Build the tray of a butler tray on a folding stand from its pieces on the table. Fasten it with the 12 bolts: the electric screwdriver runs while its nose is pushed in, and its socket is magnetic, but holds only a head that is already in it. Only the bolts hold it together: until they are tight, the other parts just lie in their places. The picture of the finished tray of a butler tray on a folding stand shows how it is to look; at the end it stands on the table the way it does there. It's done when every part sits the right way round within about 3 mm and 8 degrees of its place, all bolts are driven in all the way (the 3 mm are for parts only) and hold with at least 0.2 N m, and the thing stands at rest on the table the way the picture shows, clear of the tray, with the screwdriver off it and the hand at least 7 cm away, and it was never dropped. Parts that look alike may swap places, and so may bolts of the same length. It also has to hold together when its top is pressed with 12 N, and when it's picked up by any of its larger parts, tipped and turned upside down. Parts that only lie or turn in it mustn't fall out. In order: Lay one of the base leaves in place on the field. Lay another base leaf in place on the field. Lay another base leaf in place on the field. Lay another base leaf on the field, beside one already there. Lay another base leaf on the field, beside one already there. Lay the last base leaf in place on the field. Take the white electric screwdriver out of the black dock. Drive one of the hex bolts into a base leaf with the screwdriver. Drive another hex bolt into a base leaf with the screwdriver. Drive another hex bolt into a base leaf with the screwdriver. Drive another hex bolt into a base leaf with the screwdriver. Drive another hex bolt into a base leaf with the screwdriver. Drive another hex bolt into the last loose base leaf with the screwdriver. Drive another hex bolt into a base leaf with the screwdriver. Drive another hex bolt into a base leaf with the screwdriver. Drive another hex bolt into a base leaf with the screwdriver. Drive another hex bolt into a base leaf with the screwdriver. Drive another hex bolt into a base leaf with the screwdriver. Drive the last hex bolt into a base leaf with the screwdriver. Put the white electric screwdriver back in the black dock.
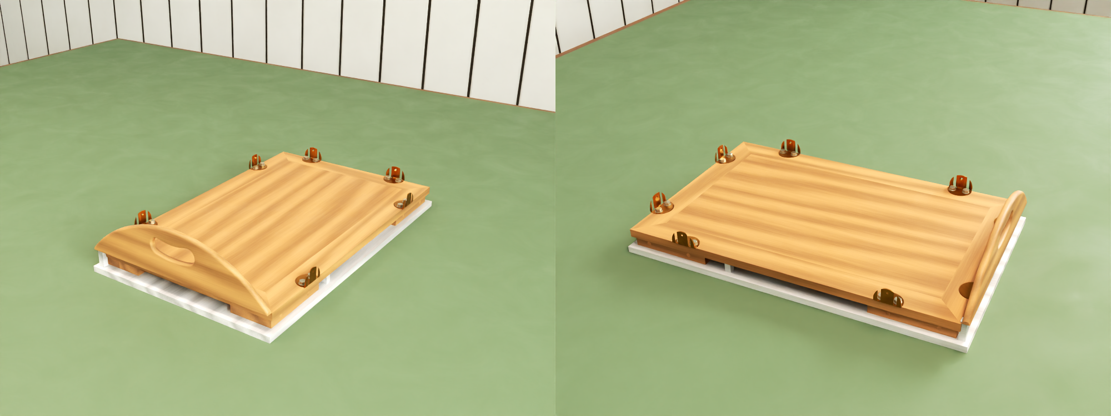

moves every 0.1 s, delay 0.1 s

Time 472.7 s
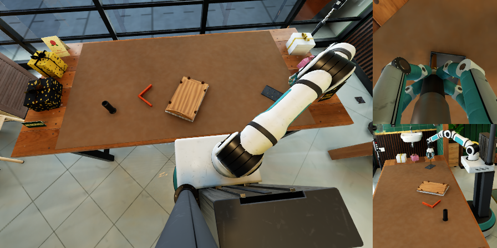C568 R676681387501600502400501498021t500478644i517493641m510513641r489513642l480493643e605581322

R496499500500526500500t497520488
R496499500500524500500t497520488
R499499499500515500500t497519488
R503499499500506500500t497519488
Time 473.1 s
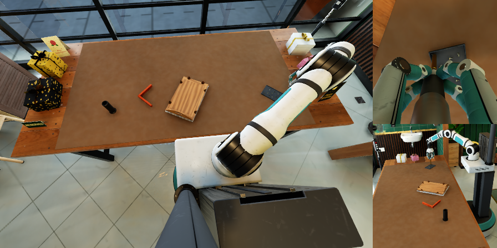C568 R675681387502600502405501531021t500478644i517493641m510513641r489513642l480493643e604580322

R505499499t497519488
R505499500t497519488
Rt497519488l529505480
Rt497519488
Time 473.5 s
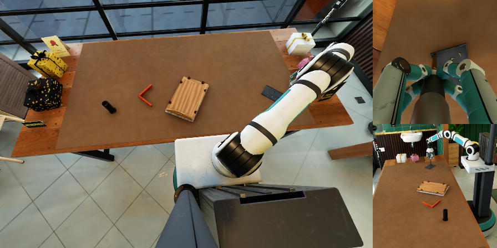C568 R677681388501600502405500532021t500478644i517493641m510513641r489514642l480493643e606583322

R500497498t497519488
R499495498t497519488
R498492498t497519488l529504481
R497490500499499499500t497519488
